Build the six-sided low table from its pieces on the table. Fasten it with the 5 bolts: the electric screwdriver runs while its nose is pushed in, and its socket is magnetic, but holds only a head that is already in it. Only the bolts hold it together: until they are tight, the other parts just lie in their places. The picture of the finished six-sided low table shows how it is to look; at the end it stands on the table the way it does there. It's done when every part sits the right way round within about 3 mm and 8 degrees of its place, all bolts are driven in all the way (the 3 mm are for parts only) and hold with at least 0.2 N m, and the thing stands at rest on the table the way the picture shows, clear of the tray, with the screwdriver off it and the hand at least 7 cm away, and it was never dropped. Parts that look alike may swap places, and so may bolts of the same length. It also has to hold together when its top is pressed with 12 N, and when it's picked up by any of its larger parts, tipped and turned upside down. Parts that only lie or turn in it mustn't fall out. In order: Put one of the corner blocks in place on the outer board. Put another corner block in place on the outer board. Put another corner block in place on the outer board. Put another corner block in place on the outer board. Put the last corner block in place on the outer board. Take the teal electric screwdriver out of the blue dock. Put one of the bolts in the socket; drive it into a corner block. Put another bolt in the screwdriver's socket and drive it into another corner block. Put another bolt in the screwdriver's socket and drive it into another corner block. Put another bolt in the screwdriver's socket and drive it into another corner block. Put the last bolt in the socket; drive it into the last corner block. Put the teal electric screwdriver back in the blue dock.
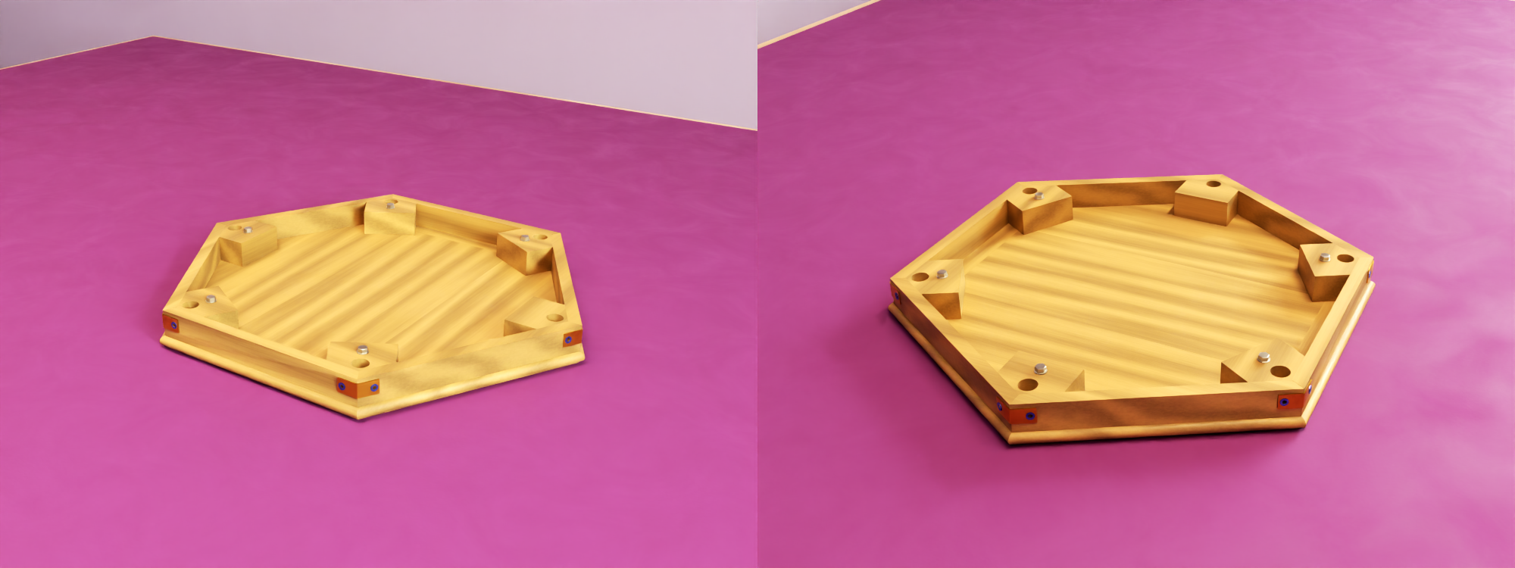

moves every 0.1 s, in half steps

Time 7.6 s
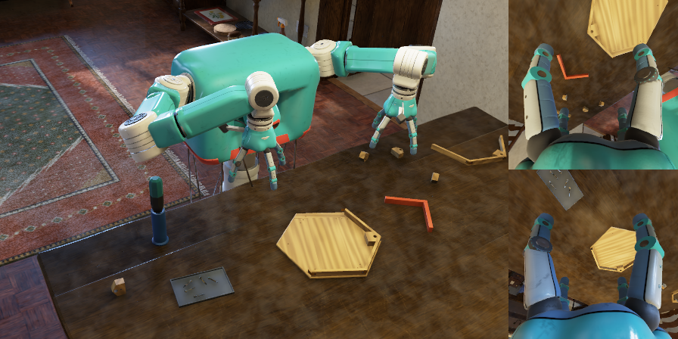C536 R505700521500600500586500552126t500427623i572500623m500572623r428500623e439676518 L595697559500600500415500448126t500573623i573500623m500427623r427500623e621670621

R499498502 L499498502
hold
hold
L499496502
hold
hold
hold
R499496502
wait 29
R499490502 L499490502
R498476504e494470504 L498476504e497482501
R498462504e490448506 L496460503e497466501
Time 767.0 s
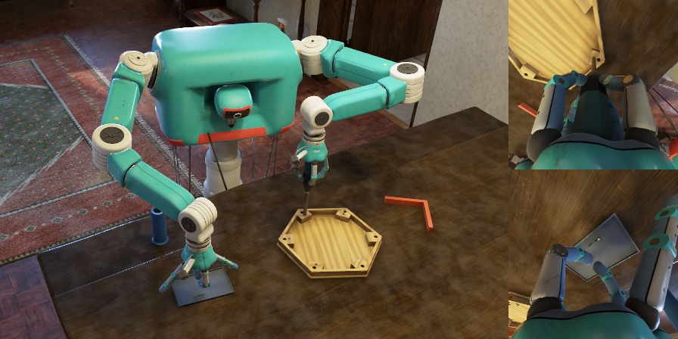C536 R471766490500600500458500591005t500491611i596500609m500509611r403500608e415695534 L544738567501600500401501487026t500520621i520500622m500480622r480500622e608676598

Li460497467m501540467r541497466
L501510502i460497467m501541467r541497466
Li460497466m501541466r541497465
L501508504i460497467m501541467r541497466
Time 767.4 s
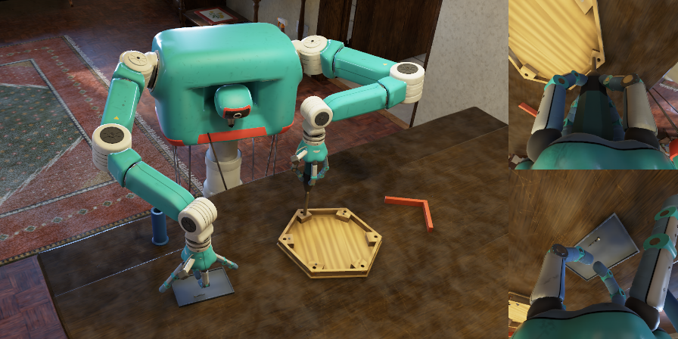C536 R471766491500600500458500591005t500491611i596500609m500509611r403500608e415695534 L544738567501600500401501487026t500520621i520500622m500480622r480500622e608676598

Li460497467m501541467r541497466
L501508502i460497467m501541467r541497466
Li460497467m501541467r541497466
Li460497466m501541466r541497465
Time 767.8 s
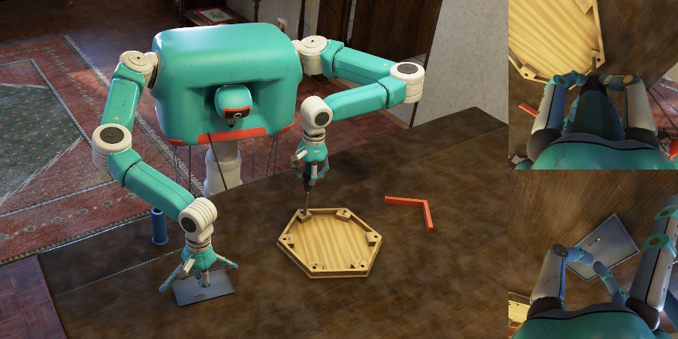C536 R471766491500600500458500591005t500491611i596500609m500509611r403500608e415695534 L544738567501600500401501488026t500520621i520500622m500480622r480500622e608676598

Li460497466m501541466r541497465
Li460497467m501541467r541497466
Li460497467m501541467r541497466
Li460497467m501541467r541497466
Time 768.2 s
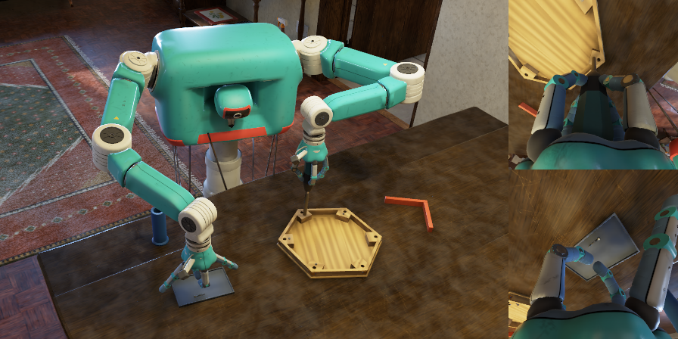C536 R471766491500600500458500591005t500491611i596500609m500509611r403500608e415695534 L544738567501600500401501488026t500520621i520500622m500480622r480500622e608676598

Li460497466m501541466r541497465
Li460497466m501541466r541497465
Li460497467m501541467r541497466
Li460497467m501541467r541497466
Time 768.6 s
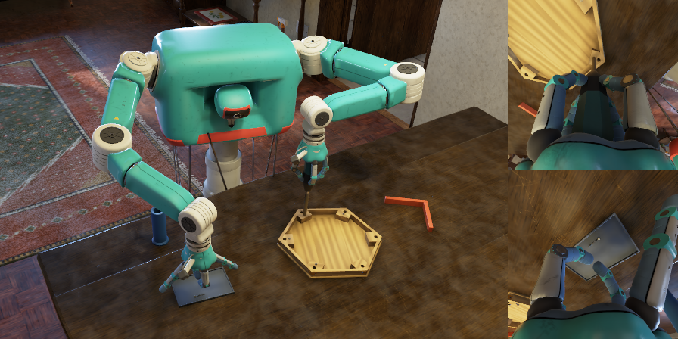C536 R471766491500600500458500591005t500491611i596500609m500509611r403500608e415695534 L544738567501600500401501488026t500520621i520500622m500480622r480500622e608676598

Li460497467m501541467r541497466
Li460497467m501541467r541497466
Li460497467m501541467r541497466
Li460497466m501541466r541497465
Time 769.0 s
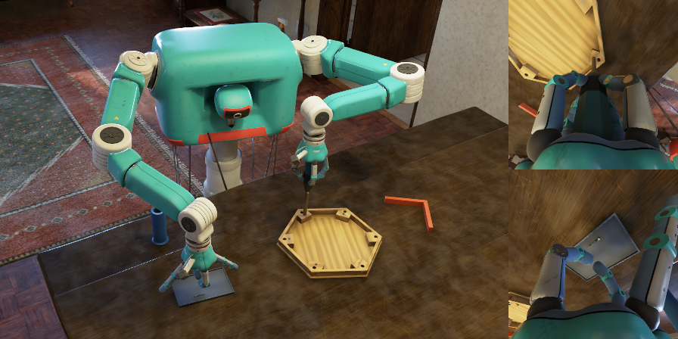C536 R471766491500600500458500591005t500491611i596500609m500509611r403500608e415695534 L544738567501600500401501488026t500520621i520500622m500480622r480500622e608676598

Li460497466m501541466r541497465
Li460497466m501541467r541497466
Li460497466m501541467r541497466
Li460497467m501541467r541497466
